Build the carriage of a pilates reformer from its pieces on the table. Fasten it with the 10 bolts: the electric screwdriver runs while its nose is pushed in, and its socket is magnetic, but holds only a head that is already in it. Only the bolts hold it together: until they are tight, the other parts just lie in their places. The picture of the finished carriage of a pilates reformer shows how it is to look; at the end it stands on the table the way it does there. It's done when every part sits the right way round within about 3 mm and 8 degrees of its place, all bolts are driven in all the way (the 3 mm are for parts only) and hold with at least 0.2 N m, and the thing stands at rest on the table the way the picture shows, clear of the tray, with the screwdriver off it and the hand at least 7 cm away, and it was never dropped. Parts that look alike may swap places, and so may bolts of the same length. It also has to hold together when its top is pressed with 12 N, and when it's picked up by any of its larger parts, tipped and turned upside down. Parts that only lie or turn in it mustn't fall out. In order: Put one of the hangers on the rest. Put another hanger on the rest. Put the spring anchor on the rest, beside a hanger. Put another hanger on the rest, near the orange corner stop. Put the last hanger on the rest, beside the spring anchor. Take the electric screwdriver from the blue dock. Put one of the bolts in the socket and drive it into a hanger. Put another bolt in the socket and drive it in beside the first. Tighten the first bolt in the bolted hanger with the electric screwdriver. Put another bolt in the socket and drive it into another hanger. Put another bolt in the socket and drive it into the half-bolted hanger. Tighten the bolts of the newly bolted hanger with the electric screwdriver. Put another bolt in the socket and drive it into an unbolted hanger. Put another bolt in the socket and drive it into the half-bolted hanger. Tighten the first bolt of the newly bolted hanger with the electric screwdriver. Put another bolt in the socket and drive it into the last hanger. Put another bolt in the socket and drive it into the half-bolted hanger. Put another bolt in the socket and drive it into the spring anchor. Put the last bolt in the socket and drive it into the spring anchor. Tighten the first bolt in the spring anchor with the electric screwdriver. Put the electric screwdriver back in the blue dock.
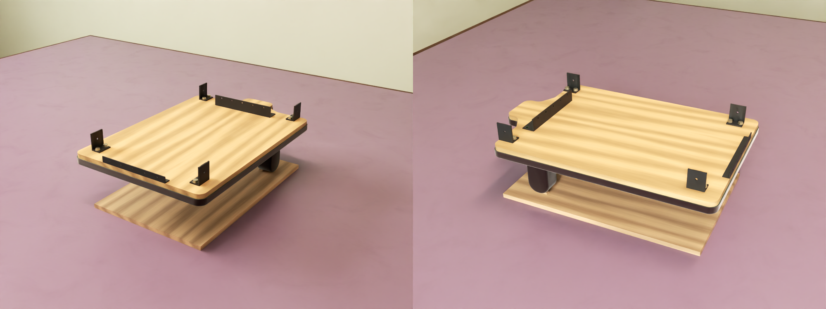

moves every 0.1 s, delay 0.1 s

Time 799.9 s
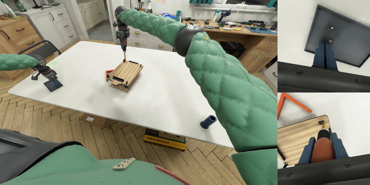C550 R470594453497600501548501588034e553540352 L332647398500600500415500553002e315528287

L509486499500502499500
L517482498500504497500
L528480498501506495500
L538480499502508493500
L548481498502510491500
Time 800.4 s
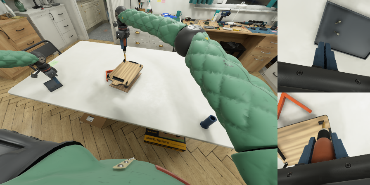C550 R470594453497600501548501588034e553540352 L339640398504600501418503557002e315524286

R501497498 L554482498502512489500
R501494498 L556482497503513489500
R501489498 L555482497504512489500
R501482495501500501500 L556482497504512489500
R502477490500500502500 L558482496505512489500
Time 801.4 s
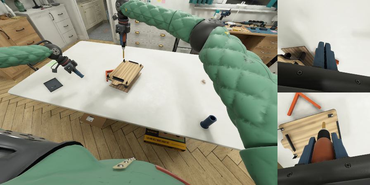C550 R471581441487599501548505588034e570535352 L397622396541591505454516588002e313538287

R505483450497501513500 L554484498507510490500
R505483450498501513500 L552485498507510490500
R505483451498500512500 L550485498507509490500
R505482451498500512500 L547485498507509491500
R505483454497500511500 L543487498507508492500e514555516
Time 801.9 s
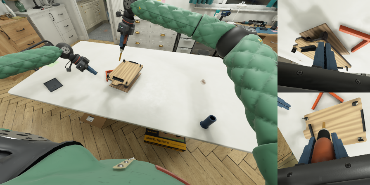C550 R473573416466594499546518587034e597540347 L425614396558581506475511596002e315560293

R504486461497499510500 L538488498507506493500
R501490468498499508500 L535489497506505493500
R497499477499500506500 L529489498505505494500
R494507484499500504500 L524491498505504496500
R492512490 L518493498504503497500
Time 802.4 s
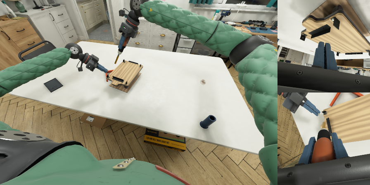C550 R473568398451587496542527586034e610547343 L444609395569572507487502599002e320579299

R491513494500500501500 L512495498502502498500
R492511496 L506496498501501498500
R495507498
R498502499 L501498498500500500500
hold
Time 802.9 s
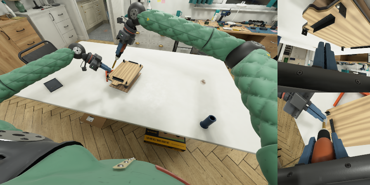C550 R469575395450586495542529586034e609551343 L450607395572569508491499600002e322584301

hold
L500499499
hold
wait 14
R500499499
R497500501
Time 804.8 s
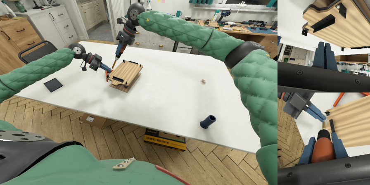C550 R469576395450586496542529586034e609552343 L450607395572569507491499600002e322584301

R496501502
R497501501 L500497499
R498501500
R499501499
R499500498
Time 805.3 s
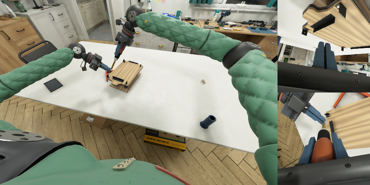C550 R467577396450586495542529586034e607552344 L450607395572569507491499600002e322584301

hold
R500499498
hold
R502500498
hold
R502499499
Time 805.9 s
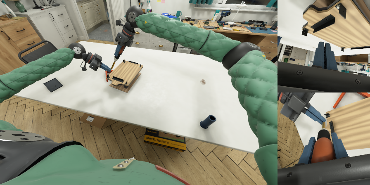C550 R467578396449586496542529586034e607553344 L450607395571570507491499600002e322584301

R500498500
hold
L500498498
R499501498
R497504498
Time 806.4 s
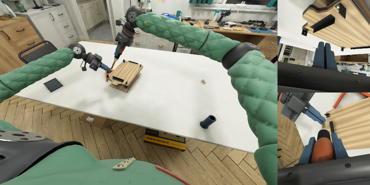C550 R467578397449586495541529586034e607553344 L450607395572569507491499600002e322584301

R497505498
hold
hold
hold
R500499499
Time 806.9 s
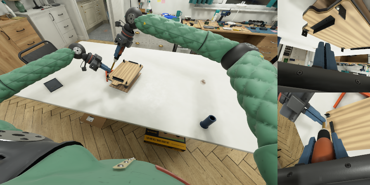C550 R466579396450586495541529586034e606554344 L450608395571570507491499600002e322584301

R501497499
R502496499
hold
hold
hold
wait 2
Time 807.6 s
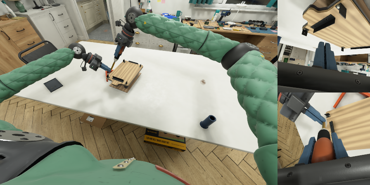C550 R466579396449586495541529586034e606553344 L450607395572569507491499600001e322584301

hold
hold
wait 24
L501498499500500500514
L501498499500500500508
hold
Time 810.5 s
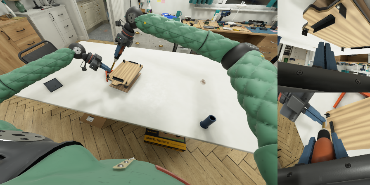C550 R466579397450586495541529586034e606553344 L450607395572569507491499600007e322584301

hold
hold
R502495499 L498498498
R504493500 L494497498501501501500
R505491505500500499500 L487497498504504502500
R505491512501500496500 L480498497507507503505
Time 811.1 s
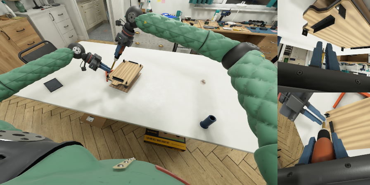C550 R467578397450586496542529586034e607553344 L449607394571570507491499600008e322583300

R504493524501500493500 L470501497511512505500
R504496536502500491500 L462504497515517508500
R502501544502500488500 L459506497518521510497
R500505550502500486500 L458507496520524510500
R499507552502501486500 L458507495520526510500
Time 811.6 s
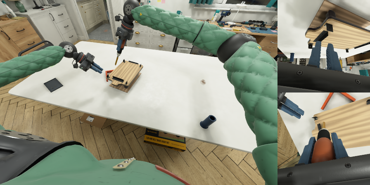C550 R469577412462593497545521587034e596545348 L432609394565576506518477596013e315567293

R500507551503501486500 L457508495519526511507
R501505548503500486500 L456509495518526511500
R501504544503500487500 L455508495517527510500
R500504538503500489500 L454507495517529510500
R499505529502500492500 L455508495516529511500
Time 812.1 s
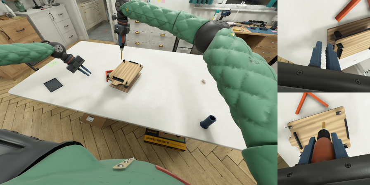C550 R469581437485599499548509587034e569536352 L412614393554584505561458567010e314530288

R499508519502500494500 L456508496514529511500
R501510512502500496500 L456507497513530510500
R502508505 L458507496512530510500
R503506500 L457507496512530510500
R502503498 L458507496511530510500
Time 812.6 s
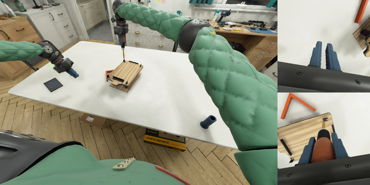C550 R469587450497600502549500587034e555536352 L385620392539592503592461507010e315519283

L456506497510531510500
L455507497508532510500
L456507497507531510500
L459506497507530509500
L460505496506529509500
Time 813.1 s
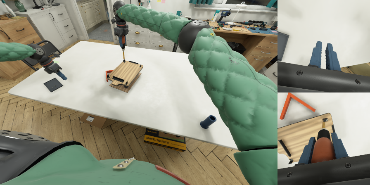C550 R469588450496600502549500587034e555537352 L361625391524597501584480449010e315516280

L462505496504527508500
L465504497503526508500
L467504497503524507500
L470504498502522506500
L473504498501520506500
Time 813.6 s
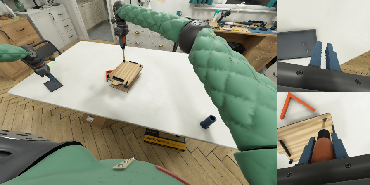C550 R469588450496600502549500587034e555537352 L343628390511599500553494416010e315514278

L476504498501518506500e499511508
L480505498501516505500
L483507498501514504500
L488509499500510503500
L492511499500506502500
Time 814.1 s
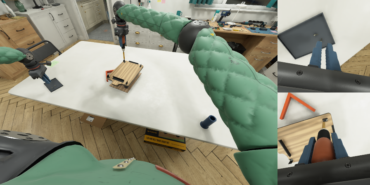C550 R469588450496600502549500587034e556537352 L329632390502600500522499402010e315515279

L496510499
L499507499
L501503499
hold
hold
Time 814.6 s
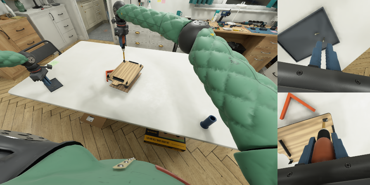C550 R469588450497600502549500587034e556537352 L326637390500600499514499401010e314518280

hold
hold
hold
hold
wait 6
R501500498
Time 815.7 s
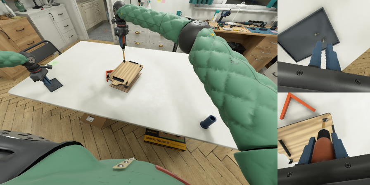C550 R469588450496600502549500587034e556537352 L326638390500600499515499401010e314518280

R500504499
R500508499
R501508498
R501507498
R501504499500500500500
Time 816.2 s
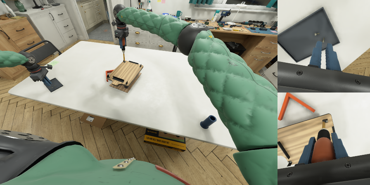C550 R469592450497600502549500587034e555539352 L326638390500600499515499401010e314518280

R500502498
R500501498
R501500498
R503499497
R503498498
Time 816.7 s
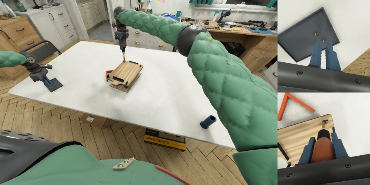C550 R469594450497600501549500587034e555540353 L326638390500600499515499401010e314518280

R502498500
R500497500
R499497499
R499497498
R500498496
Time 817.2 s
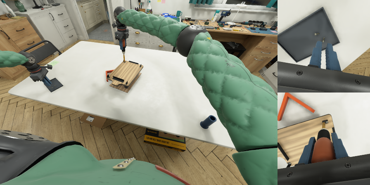C550 R469595450496600501549501587034e555540353 L326638390500600499515499401010e314518280

hold
R502497498
R502497499
R502498499
hold
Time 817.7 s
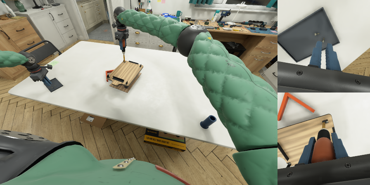C550 R469595450497600502549500587034e555540353 L326638390500600499515499401010e314518280

hold
hold
hold
hold
hold
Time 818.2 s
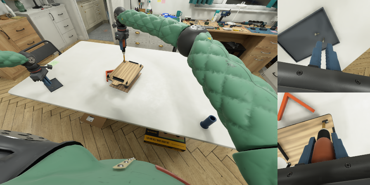C550 R469595450497600501549501587034e555540353 L326638390500600499515499401010e314518280

hold
hold
hold
hold
hold
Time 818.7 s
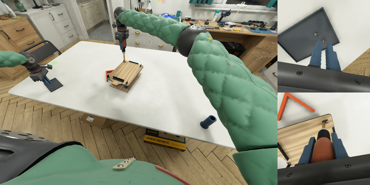C550 R469595450497600501549501587034e555540353 L326638390500600499515499401010e314518280

hold
hold
R502498498
R502499498
R501499499
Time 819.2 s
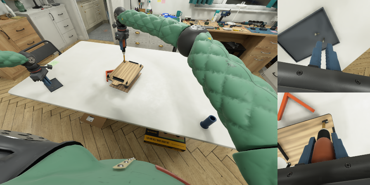C550 R469595450497600501549501587034e556540353 L326638390500600499515499401010e314518280

R500499499
hold
R500499498
R501499497
R502499497
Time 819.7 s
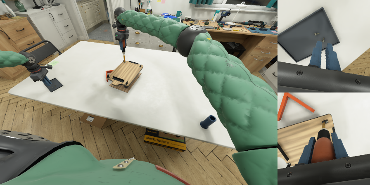C550 R469595450497600501549500587034e555541353 L326638390500600499515499401010e314518280

hold
R503498499
R502498499
R500499500
hold
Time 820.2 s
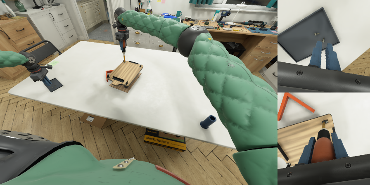C550 R469596450496600501549501587034e556541353 L326638390500600499515499401010e314518280

R501498498
hold
hold
hold
hold
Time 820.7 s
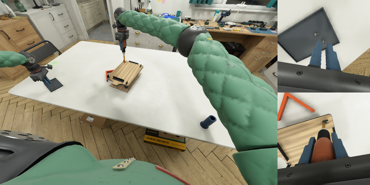C550 R469596450496600501549501587034e556541353 L326638390500600499515499401010e314518280

hold
hold
hold
hold
hold
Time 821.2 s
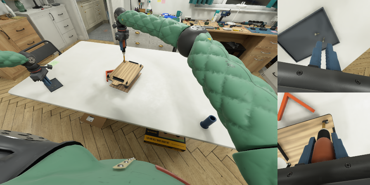C550 R469596450496600501549501587034e556541353 L326638390500600499515499401010e314518280

hold
hold
hold
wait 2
R501499499
R501501499
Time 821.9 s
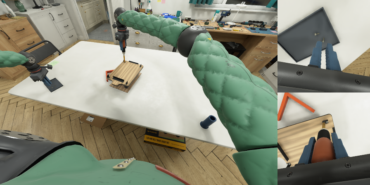C550 R469596450496600501549501587034e556541353 L326638390500600499515499401010e314518280

R501502498
R501504498
R501505499
R501504499
R501504499
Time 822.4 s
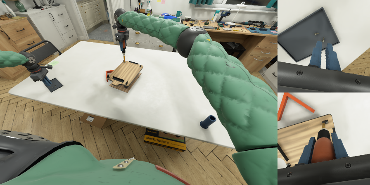C550 R469597451496600501549501587034e555542353 L326638390500600500515500401010e314518280

R501503498501500499500
R501503498
hold
R500503499
R500503499
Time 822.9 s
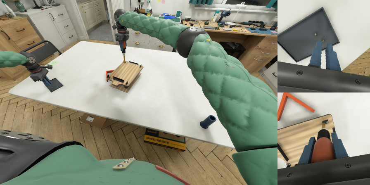C550 R469597450497600501549501587034e555542353 L326638390500600499515500401010e314518281

hold
hold
hold
hold
R501502498
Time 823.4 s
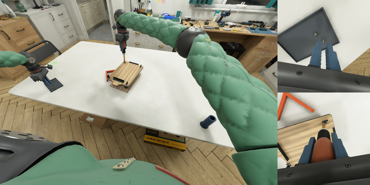C550 R469597451497600501549501587034e555542353 L326638390500600499515499401010e314518281

hold
hold
R500502499
hold
hold
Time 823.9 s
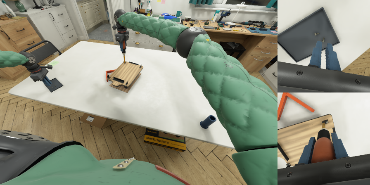C550 R469598450497600501549501587034e555542353 L326638390500600499515499401010e314518280

hold
hold
hold
hold
R501501499
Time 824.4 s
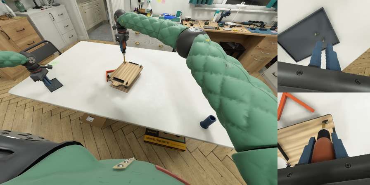C550 R469598450497600501549501587034e555542353 L326638390500600499515499401010e314518280

hold
hold
hold
hold
R500502499
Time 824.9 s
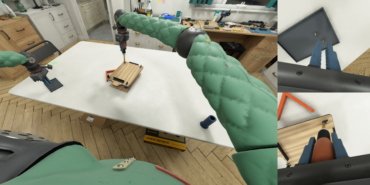C550 R469598450497600501549501587034e555542353 L326638390500600499515499401010e314518280

hold
R501501499
hold
hold
R500499499
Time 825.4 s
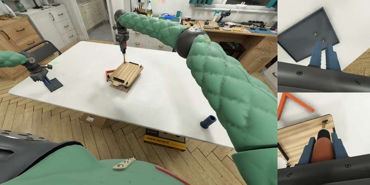C550 R469598451497600501549501587034e555542353 L326638390500600499515499401010e314518280

R500496499
R501495499
R501494499
L501497498
R501495498
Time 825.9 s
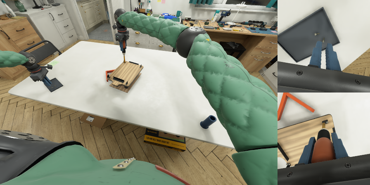C550 R469597450497600500549501587034e555542353 L326638390500600499515499401010e314518280

hold
hold
hold
hold
hold
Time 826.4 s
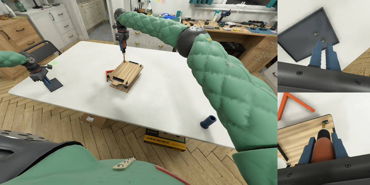C550 R469597450496600501549501587034e555541353 L326638390500600499515499401010e314518280

hold
hold
hold
hold
hold
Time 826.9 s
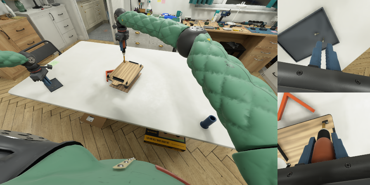C550 R469597450496600501549501587034e555541353 L326638390500600499515499401010e314518280

hold
hold
hold
hold
hold
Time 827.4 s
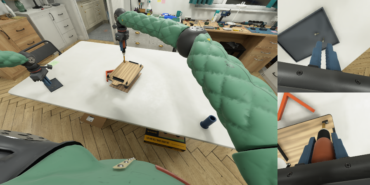C550 R469597450496600501549501587034e555541353 L326638390500600499515499401010e314518280

hold
hold
hold
R502499499
R502505499
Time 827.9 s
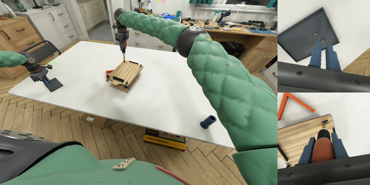C550 R469597450496600501549501587034e555541353 L326638390500600499515499401010e314518280

R501508499
R502501499
R502494499501501499500
R501495499501502499500
R501497499501503499500
